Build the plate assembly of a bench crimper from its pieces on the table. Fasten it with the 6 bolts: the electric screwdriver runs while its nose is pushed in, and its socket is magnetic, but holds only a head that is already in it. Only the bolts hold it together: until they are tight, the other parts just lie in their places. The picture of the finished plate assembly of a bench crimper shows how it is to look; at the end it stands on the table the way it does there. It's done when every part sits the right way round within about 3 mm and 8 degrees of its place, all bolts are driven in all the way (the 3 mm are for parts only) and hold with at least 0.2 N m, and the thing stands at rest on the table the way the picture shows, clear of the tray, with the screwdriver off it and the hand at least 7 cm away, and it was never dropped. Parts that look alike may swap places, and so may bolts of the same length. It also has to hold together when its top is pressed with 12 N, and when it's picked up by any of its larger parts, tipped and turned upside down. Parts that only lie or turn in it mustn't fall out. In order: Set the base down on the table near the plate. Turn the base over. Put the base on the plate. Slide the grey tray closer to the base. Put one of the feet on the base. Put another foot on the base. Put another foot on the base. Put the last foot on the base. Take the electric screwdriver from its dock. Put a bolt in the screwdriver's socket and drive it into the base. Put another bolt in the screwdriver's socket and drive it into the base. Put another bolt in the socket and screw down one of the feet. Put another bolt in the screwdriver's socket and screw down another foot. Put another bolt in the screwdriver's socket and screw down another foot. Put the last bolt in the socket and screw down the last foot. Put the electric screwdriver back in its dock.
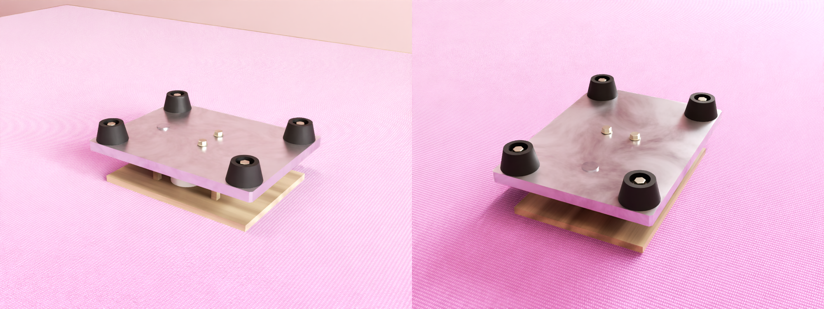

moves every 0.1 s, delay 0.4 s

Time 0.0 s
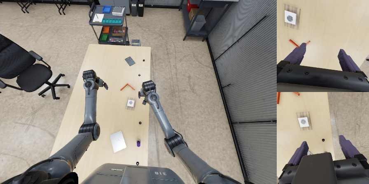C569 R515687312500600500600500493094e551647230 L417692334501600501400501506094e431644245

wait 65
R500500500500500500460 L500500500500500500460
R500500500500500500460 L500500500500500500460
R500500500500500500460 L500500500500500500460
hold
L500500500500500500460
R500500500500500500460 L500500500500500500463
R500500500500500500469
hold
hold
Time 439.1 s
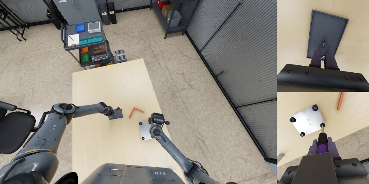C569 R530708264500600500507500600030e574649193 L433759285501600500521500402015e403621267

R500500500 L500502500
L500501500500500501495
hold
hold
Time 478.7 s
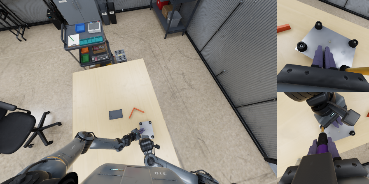C569 R512716226500600500506500600030e584646184 L514751247567563539550500413009e421647232

hold
hold
hold
hold
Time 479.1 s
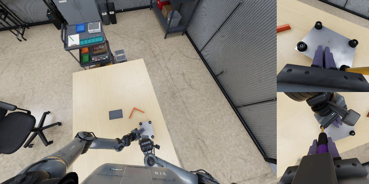C569 R512716226500600499506501600030e584646185 L514751247567563539550500413009e421647232

hold
hold
hold
hold
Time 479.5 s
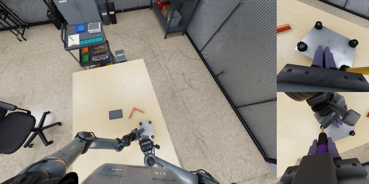C569 R512716226499600499507501600030e584646185 L514751247567563539550500413009e421647232

hold
hold
hold
hold
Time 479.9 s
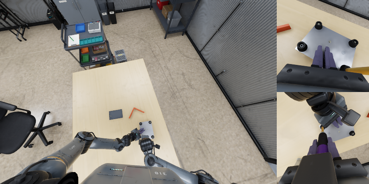C569 R512716226499600499507501600030e584646184 L514751247567563539550500413009e421647232

hold
hold
hold
hold
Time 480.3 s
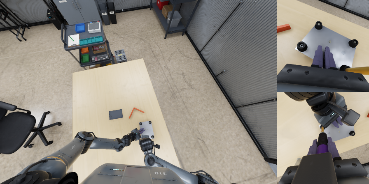C569 R512716226499600499507501600030e583646184 L514751247567563539550500413009e421647232

R500501500
R500497501
R499492500
R500486500e509502527
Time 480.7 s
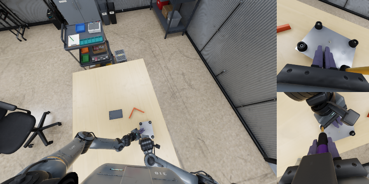C569 R512716226499600499507501600030e583646183 L514751247567563539550500413009e421647232

R500480501
R499477501
R500481500 L496496498
R500488499 L491485495
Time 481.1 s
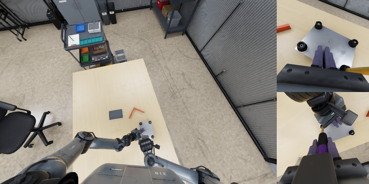C569 R512714226500600500507500600030e585646189 L514750247567563539550500413009e421647232

R499491499 L485477496495495499500
R499491500 L480478499487488496500
R499489501 L478486506479481493500
R500488500 L477496510473474491500e474491499
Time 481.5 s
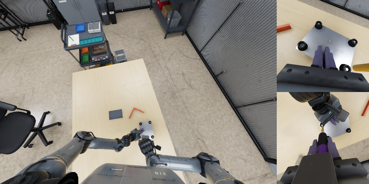C569 R512705226500600500507500600030e591645205 L513749247567564538549501413009e420647233

R501487500 L476501511470470491500
R501487500 L476502511470469491500
R500486501 L475502510471469491500
R500486501 L474503510472468492500
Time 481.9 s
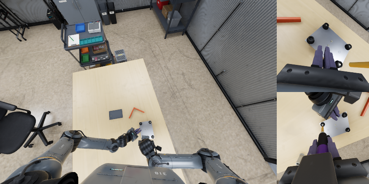C569 R511701226500600500507500600030e592644211 L504741248563568537566477429009e406642234

R500488504500500501500 L475503511472467493500
R502492507499500502500 L475502511473466493500
R504495510499500503500 L475501511474465494500
R505497512499500503500e502501488 L476501510475464494500
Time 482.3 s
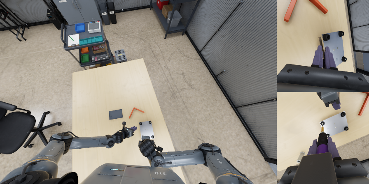C569 R512695226500600500507500600030e594643218 L492742253557576532582445484009e397638231

R505498513500500503500 L477500511476464494500
R505499513500500503500 L476501510477464495500
R505499513500500503500 L476501510478463496500
R505499513499500503500 L477501510478462496500
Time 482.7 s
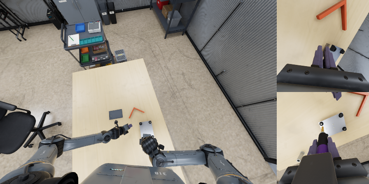C569 R513692229497600498507502600030e596642217 L481743257549583528567444549009e390635227

R505498514499500503500e493504476 L477501511479461496500e495497495
R505498513500500503500 L475501511480461497500
R505498512500500504500e490503474 L475502511481461497500
R505498513500500504500 L475502511482460498500
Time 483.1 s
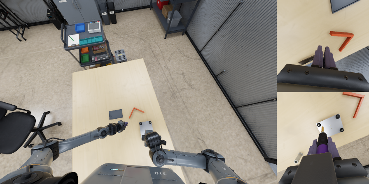C569 R515691235492600498507503600030e596643210 L470743262542588523522466591009e386634222

R504499512499500503500e488503483 L475502511483459499500
R504499513500500503500 L475502511484459499500
R505498513500500503500e486503487 L474502512485459499500
R505498513499501503500 L474501511486458500500
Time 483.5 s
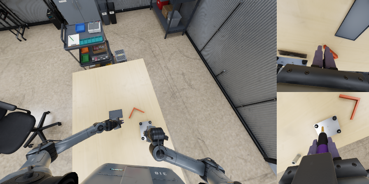C569 R517691241486599496506505600030e592645199 L459744266534592518463495593009e384633219

R505498513499500503500e484503490 L476501511487458501500
R506498513500500503500 L476501511488458501500
R505498512500500503500e485503492 L476501510489458502500
R504498511499500503500 L476501510489458503500
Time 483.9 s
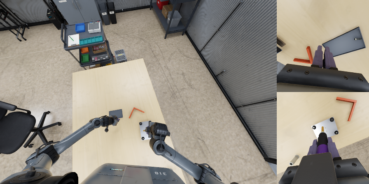C569 R519690246481598495506506600030e586647192 L447745271525596514416515552009e386634216

R504498510499500503500 L476501511491457503500
R504499510500500502500 L476502512492457503500
R503499507500500502500 L476501511493457504500
R502498506 L476500512494458505500e517509501
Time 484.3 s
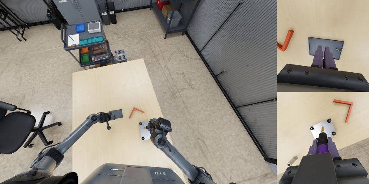C569 R521690252476597494506508600030e578648188 L437745275516598509402517487009e390637213

R502498505500500501500 L479500510495463505500
R502499505500500501500 L483500508497471504500
R501499503 L490500504499483503500
L496500501500494501500
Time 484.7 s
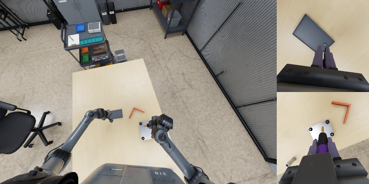C569 R523689256473596494506508600030e574649188 L426745280506600504431507428009e397642211

L499500501500499500500
hold
hold
hold
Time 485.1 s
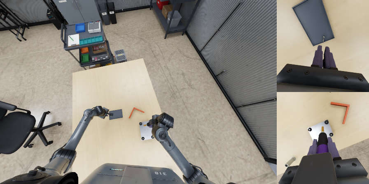C569 R523689257472596493505508599030e573649189 L420745283501600501461501408009e403644211

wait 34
L501501500500500500504
L506509497500501500500
L513521494500502500500
L516529493500503500500
L515530494500503500500
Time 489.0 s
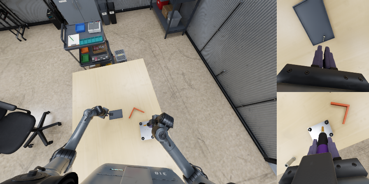C569 R523689257472596494505508600030e573649189 L420745283501600501461501408009e403644212

L509524496
L503516498
L500509499
L501506500
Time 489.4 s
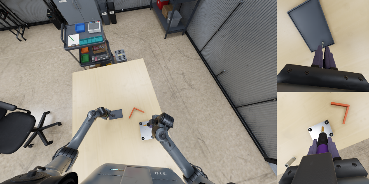C569 R523689257472596493505508599030e573649189 L424753281501600501459501409009e405645214

L501504500
L501503500
hold
hold
